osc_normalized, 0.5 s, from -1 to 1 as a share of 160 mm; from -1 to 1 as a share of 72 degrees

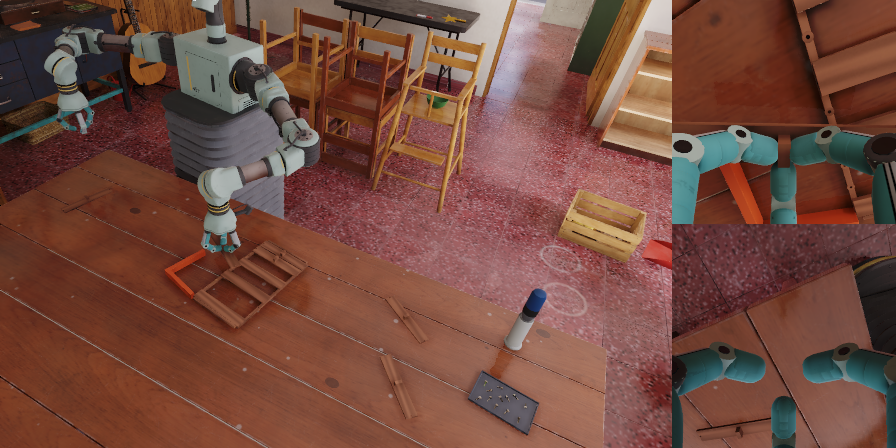R 415 -329 140, 0 0 -100, -69 72 0, 30, tips 0 -23 133, 20 11 133, -20 11 132. L 480 446 54, 1 0 -100, -16 99 0, 7, tips 0 12 133, 11 -6 133, -9 -6 133. Base. Camera 1140 1224 997, -66 -39 -64, -57 82 8

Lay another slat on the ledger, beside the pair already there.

[0.000, 0.000, 0.000, 0.000, 0.000, 0.000, 0.59, 0.000, 0.000, 0.000, 0.000, 0.000, 0.000, 0.000, 0.000, 0.000, -0.252, 0.554, -0.019, 0.002, 0.004, 0.198, 1.00, 0.000, 0.000, 0.000, 0.000, 0.000, 0.000, 0.000, 0.000, 0.000, 0.000, 0.000, 0.000]
